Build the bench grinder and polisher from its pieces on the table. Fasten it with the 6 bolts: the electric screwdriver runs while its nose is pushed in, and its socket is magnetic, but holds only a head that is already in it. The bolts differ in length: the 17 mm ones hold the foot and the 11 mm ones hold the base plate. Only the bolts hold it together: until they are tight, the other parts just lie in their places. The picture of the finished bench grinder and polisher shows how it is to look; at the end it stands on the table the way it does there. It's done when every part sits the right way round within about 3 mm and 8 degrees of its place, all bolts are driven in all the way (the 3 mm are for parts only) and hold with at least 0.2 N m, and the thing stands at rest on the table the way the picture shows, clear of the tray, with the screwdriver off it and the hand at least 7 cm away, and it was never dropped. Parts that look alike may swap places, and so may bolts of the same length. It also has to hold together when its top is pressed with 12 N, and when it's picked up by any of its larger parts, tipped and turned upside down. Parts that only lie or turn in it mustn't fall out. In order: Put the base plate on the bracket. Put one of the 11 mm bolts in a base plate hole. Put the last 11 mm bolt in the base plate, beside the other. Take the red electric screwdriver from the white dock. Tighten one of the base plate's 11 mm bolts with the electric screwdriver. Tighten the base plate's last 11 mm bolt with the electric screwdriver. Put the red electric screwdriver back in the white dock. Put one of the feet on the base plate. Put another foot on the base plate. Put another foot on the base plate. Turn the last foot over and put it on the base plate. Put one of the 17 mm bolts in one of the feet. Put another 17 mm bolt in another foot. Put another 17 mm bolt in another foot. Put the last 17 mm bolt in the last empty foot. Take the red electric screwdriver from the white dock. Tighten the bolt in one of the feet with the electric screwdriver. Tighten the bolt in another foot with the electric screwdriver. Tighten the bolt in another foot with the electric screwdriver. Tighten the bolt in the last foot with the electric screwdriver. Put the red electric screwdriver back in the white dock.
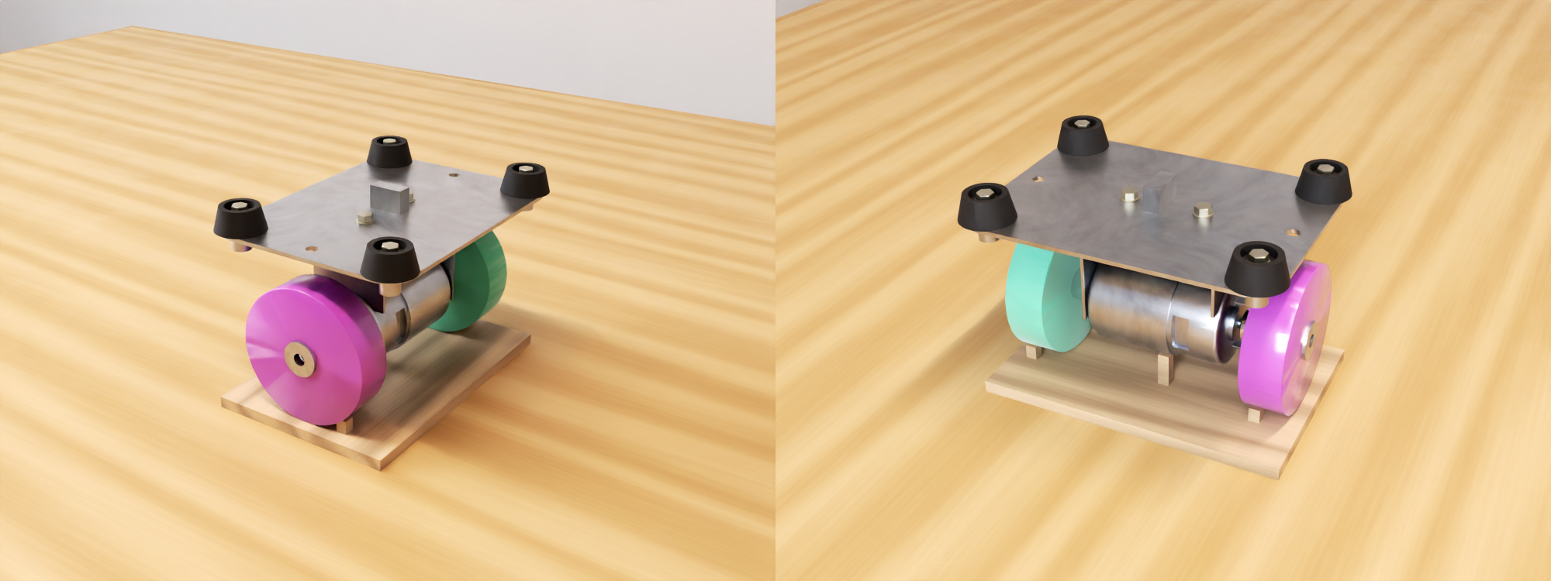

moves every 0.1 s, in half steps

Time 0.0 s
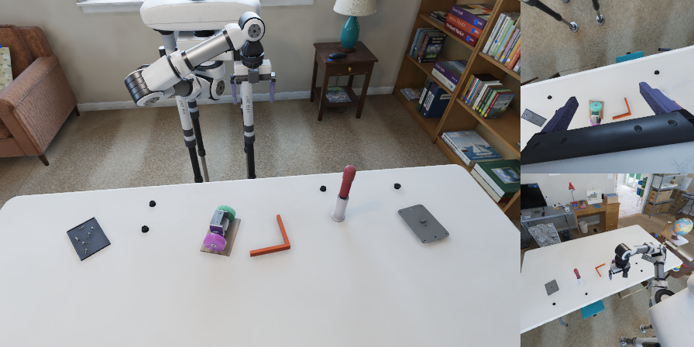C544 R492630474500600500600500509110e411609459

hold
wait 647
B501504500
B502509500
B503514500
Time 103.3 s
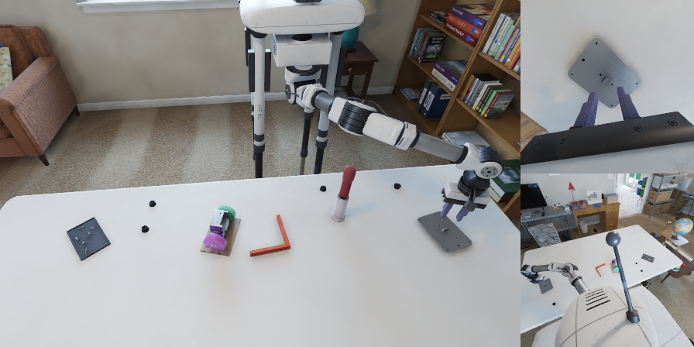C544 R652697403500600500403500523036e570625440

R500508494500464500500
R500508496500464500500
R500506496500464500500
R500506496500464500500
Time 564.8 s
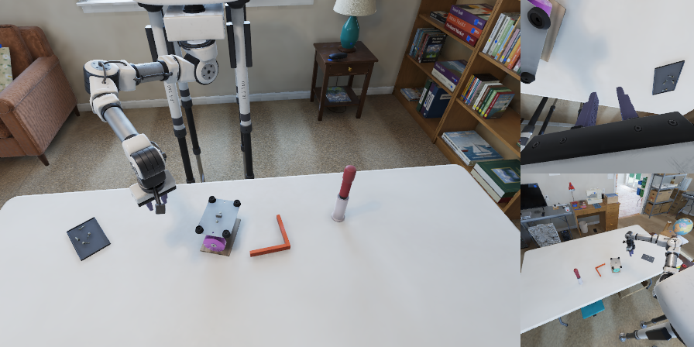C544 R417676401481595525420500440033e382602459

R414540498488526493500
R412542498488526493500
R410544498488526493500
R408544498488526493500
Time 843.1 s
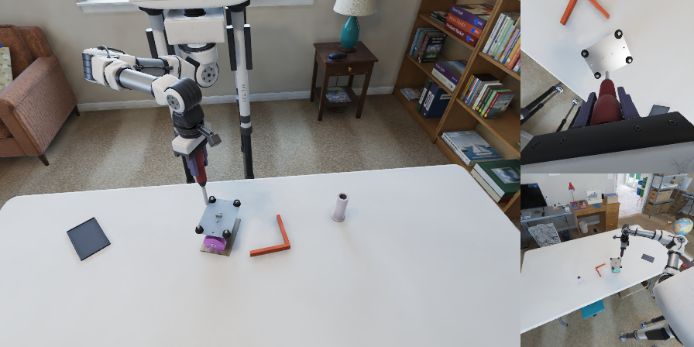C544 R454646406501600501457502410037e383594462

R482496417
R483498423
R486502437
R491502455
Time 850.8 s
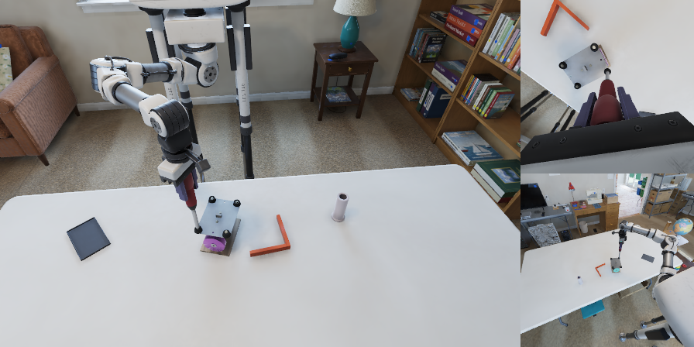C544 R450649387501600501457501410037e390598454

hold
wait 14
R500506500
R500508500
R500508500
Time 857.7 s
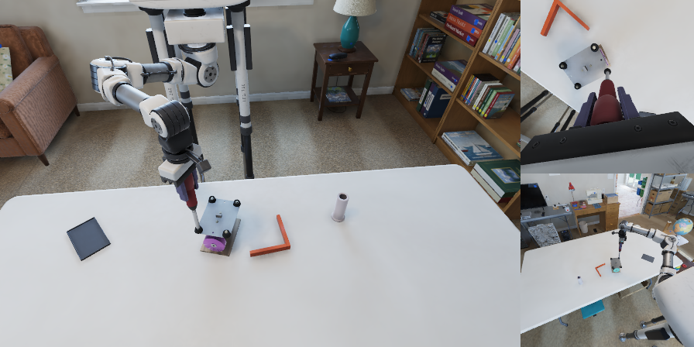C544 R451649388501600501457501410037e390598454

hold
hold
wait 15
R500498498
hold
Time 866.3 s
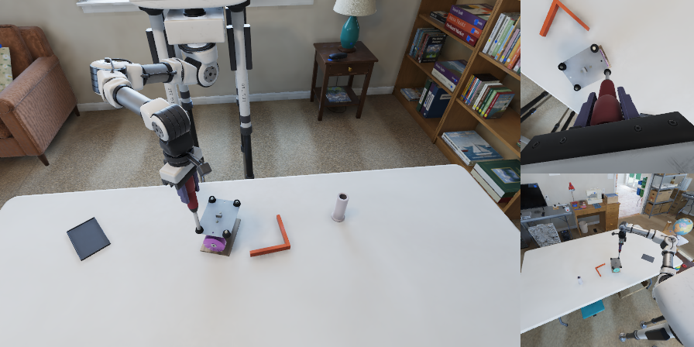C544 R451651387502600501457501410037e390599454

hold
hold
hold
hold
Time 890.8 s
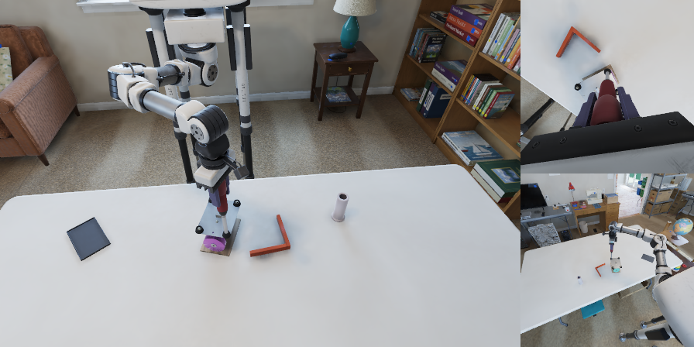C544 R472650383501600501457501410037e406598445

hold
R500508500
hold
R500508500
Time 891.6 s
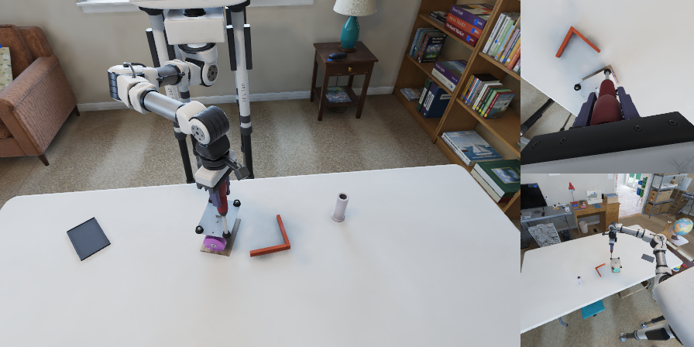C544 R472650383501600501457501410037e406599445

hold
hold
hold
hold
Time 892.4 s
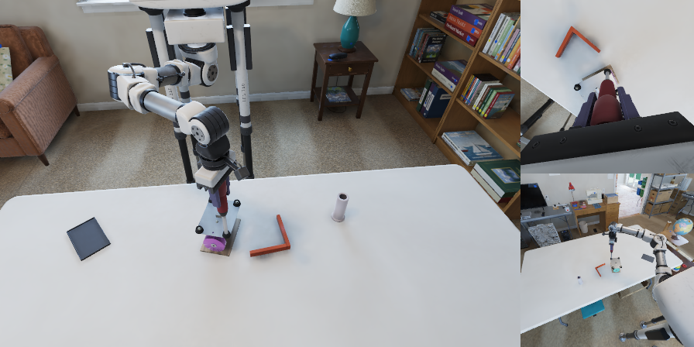C544 R472650383501600501457501410037e406599445

hold
hold
hold
hold
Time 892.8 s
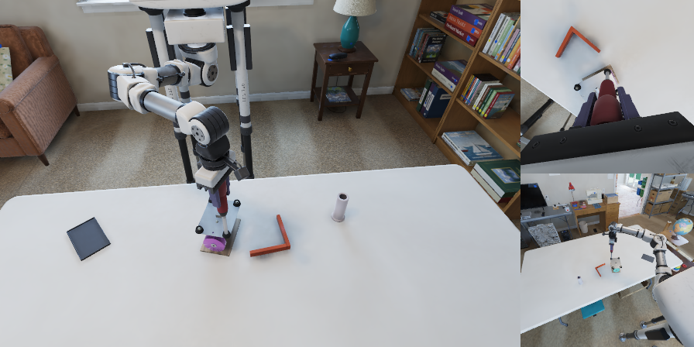C544 R472650383501600501457501410037e406599445

hold
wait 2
R500508500
hold
hold
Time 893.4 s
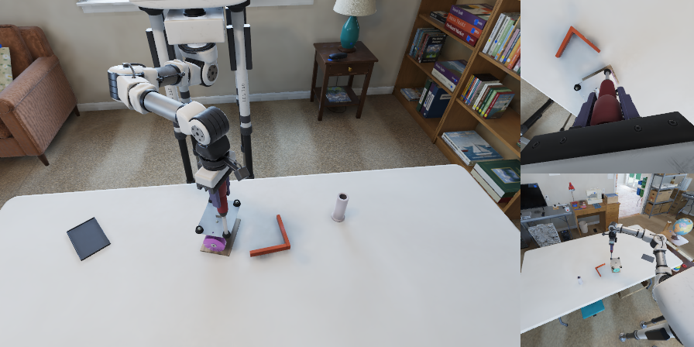C544 R472651383501600501457501410037e406599445

R498508498
hold
R500508500
R500508500
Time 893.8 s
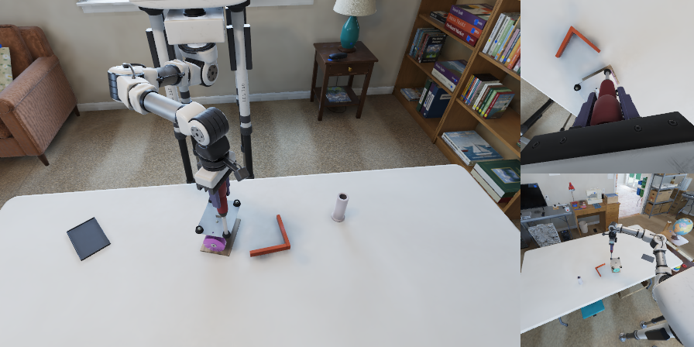C544 R472651383501600501457501410037e406599445

R500508500
hold
R500510500
hold
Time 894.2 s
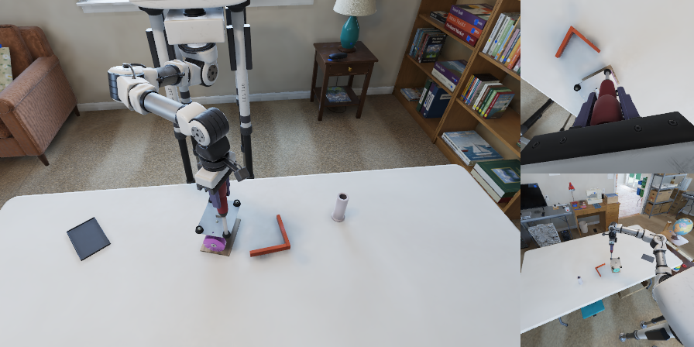C544 R472651383501600501457501410037e406599445

hold
hold
hold
hold
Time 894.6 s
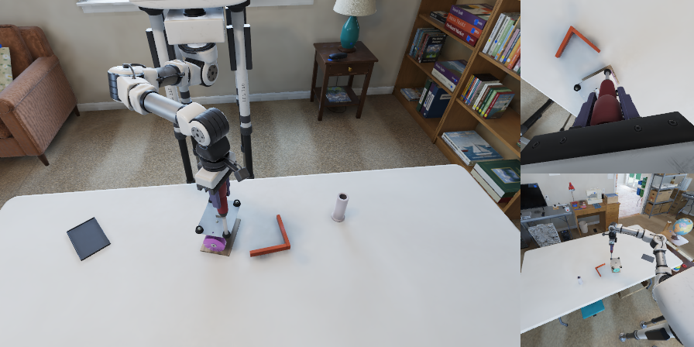C544 R472651383501600501458501409037e406599445

R500510500
hold
hold
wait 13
R500508498
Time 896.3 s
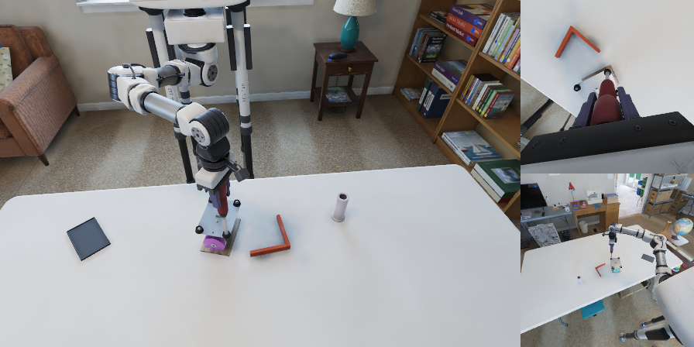C544 R472651383501600501457501410037e406599445

R500504498
R500502498
R500498500
R500494500
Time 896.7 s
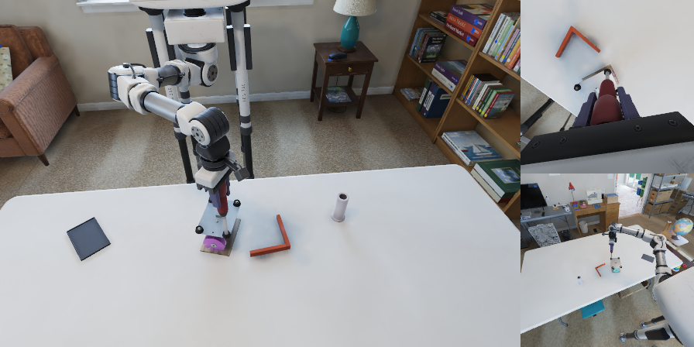C544 R472651383501600501457501410037e406599445

R500492500
R500488500
R500486500
R500486500
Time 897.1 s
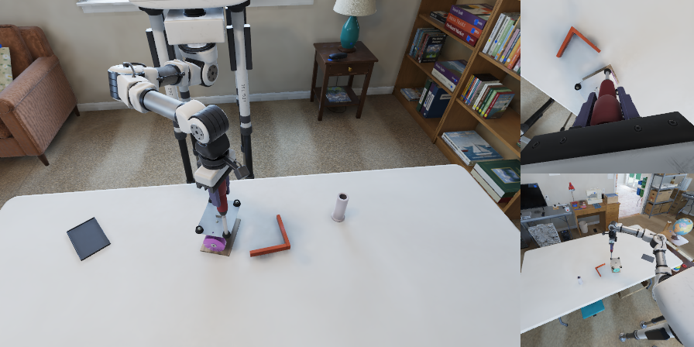C544 R472649383501600501457501410037e406598445

hold
hold
hold
hold
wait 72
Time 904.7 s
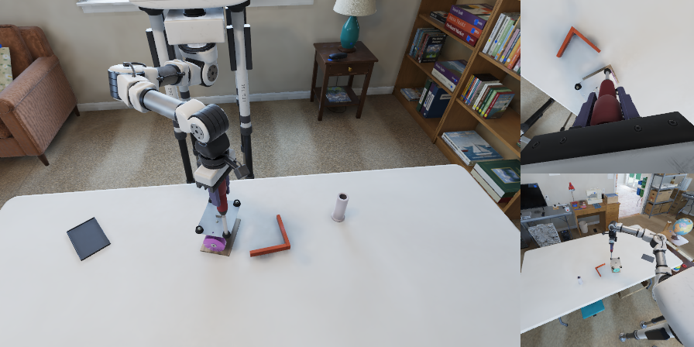C544 R472649383501600501457501410037e407598445

R500494500
R502490502
R508486505
R521482509
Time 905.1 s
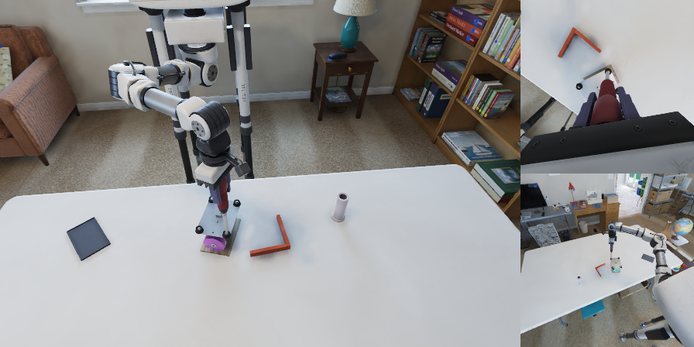C544 R473647383501600501457501410037e407597445

R539482515
R559486522
R578492529
R588494534
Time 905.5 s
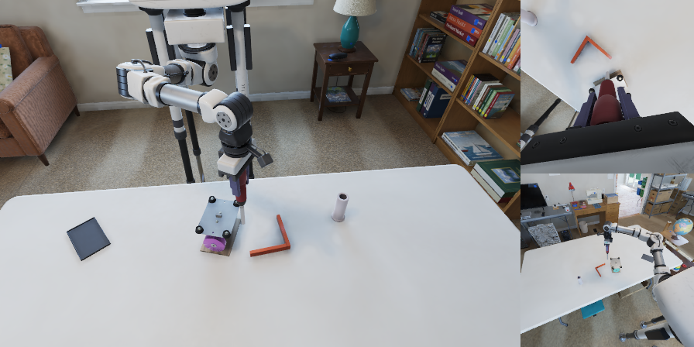C544 R488645389501600501457501410037e414595443

R594496537
R596496537
R596498537
R596498537
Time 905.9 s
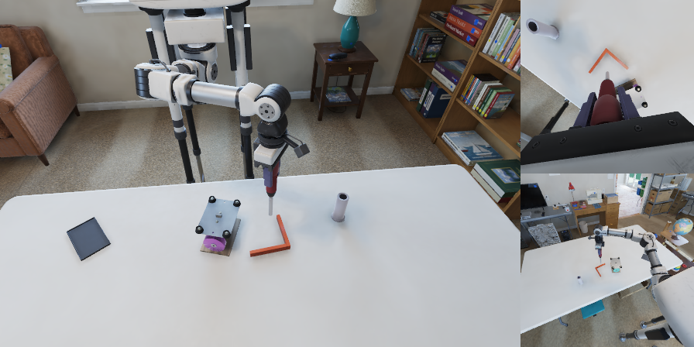C544 R508645397501600501457501410037e427594440

R598498537
R600498537
R600498539
R598498539
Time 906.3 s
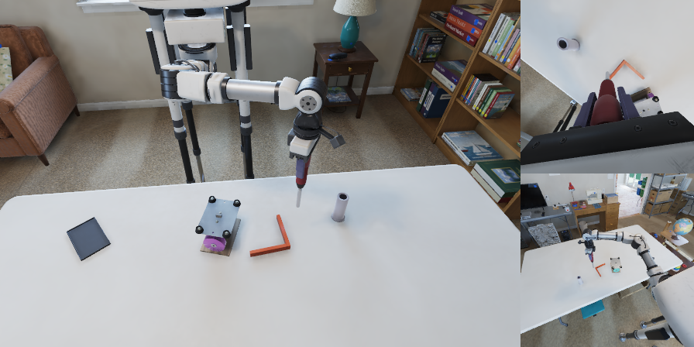C544 R530645405501600501457501410037e444595438

R596498537498500498500
R596500537
R598500537
R596502537
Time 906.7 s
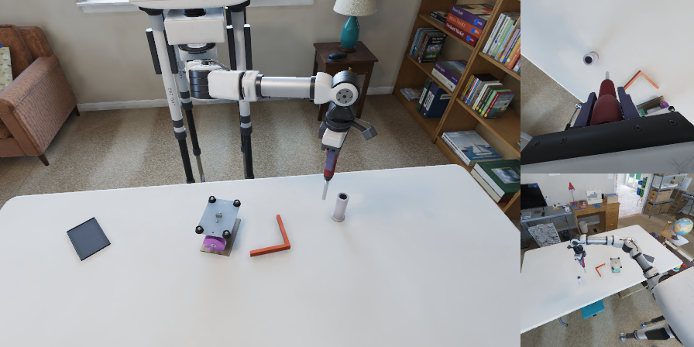C544 R551645413501600501457501410037e462596440

R588506534
R572516527
R551530520
R531542512
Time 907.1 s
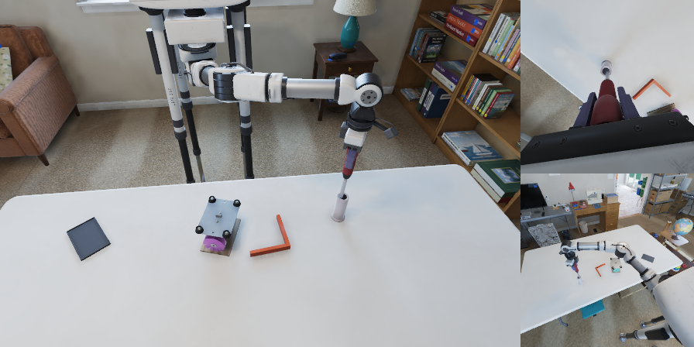C544 R565651418501600500457501410037e478599444

R516552505
R506560502
R500560502
R500554502
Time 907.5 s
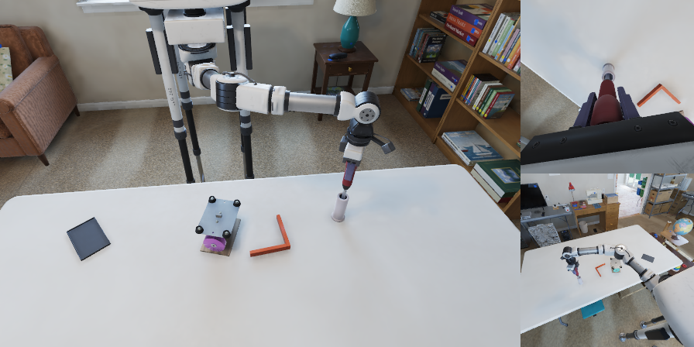C544 R567664419502600500457501410037e479605443

R498546500
R498540500
R500530500
R500520500
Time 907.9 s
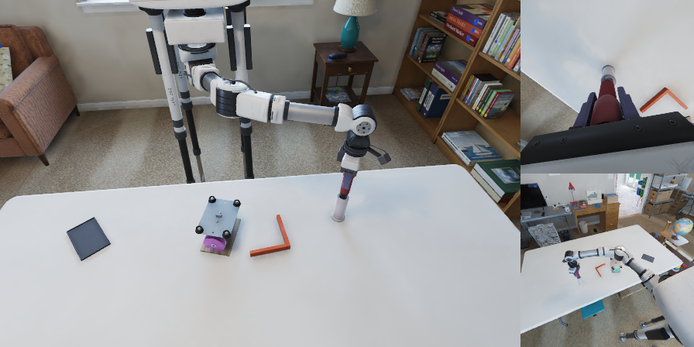C544 R567672419502600500457501410037e478610442

R500514500
R500508500
R500506500
hold
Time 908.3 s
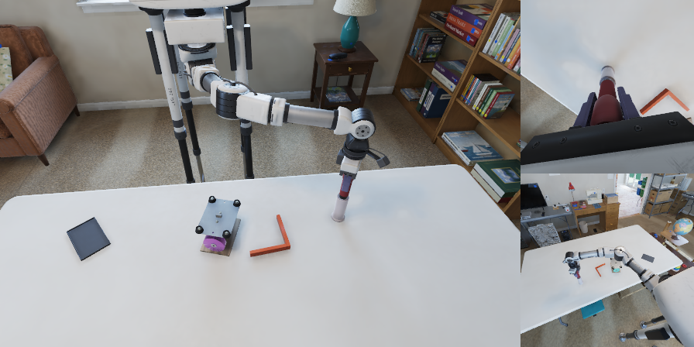C544 R566674418501600500457501410037e478611442

R500502502
hold
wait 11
R502502502502502500519
hold
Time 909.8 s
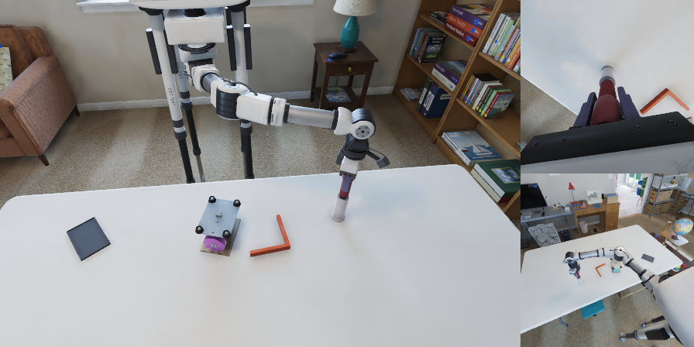C544 R566674418501600500456500410037e478611442

hold
hold
hold
hold
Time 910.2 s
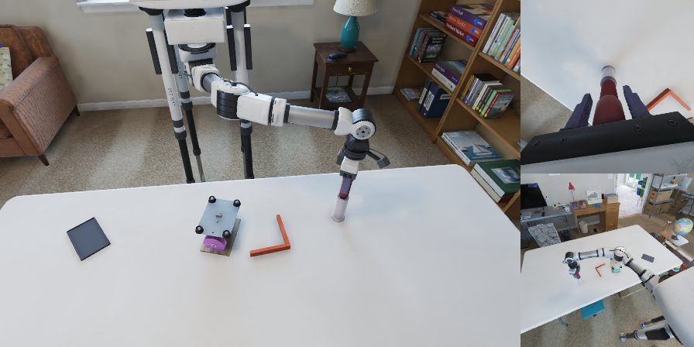C544 R567675419501600500456501410056e479611442

hold
hold
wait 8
R500496500
R500492500
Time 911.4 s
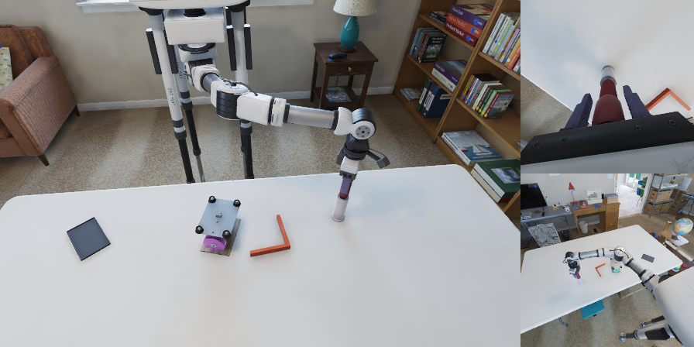C544 R567674419501600501456501410056e479611442

R500482500
R500468500
R498452500
R498440500
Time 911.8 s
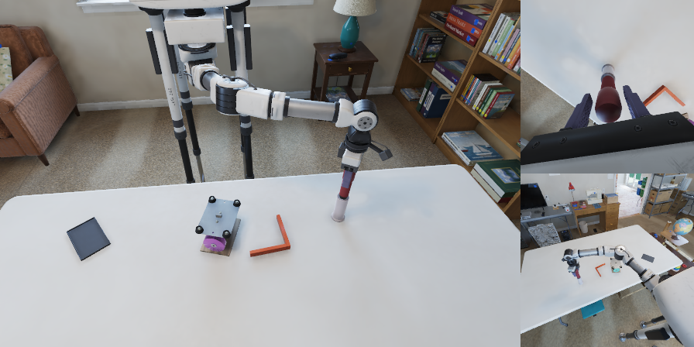C544 R566666419502600500456501410056e478608442

R500432500
R500434500
R500448500
R502462500
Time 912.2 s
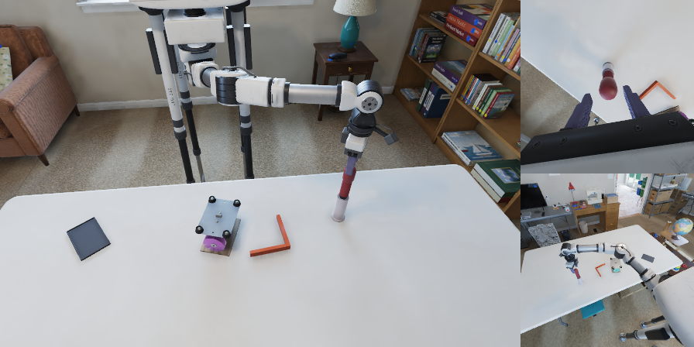C544 R566653419502600501456501410056e479602444

R500476500
R500488500
hold
hold
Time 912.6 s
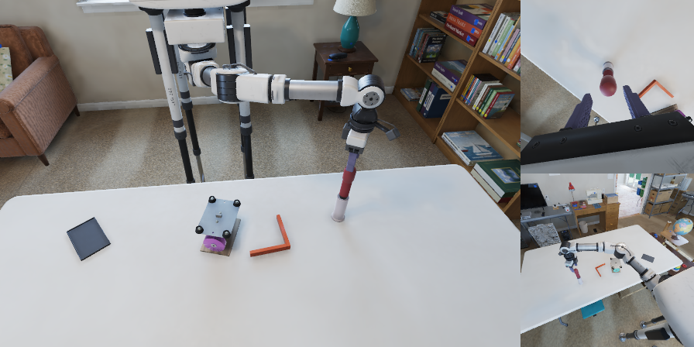C544 R566651419502600501456501410056e479600445

hold
hold
hold
hold
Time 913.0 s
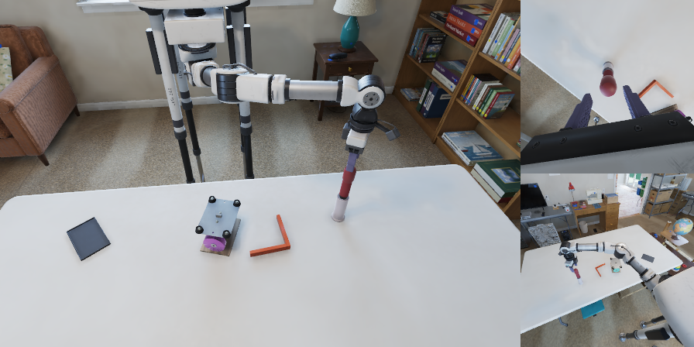C544 R566651419501600501456501410056e480600445

hold
hold
hold
hold
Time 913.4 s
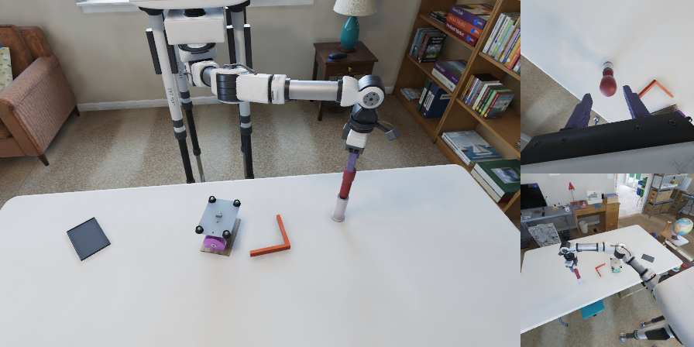C544 R566651419501600501456501410056e480600445

done
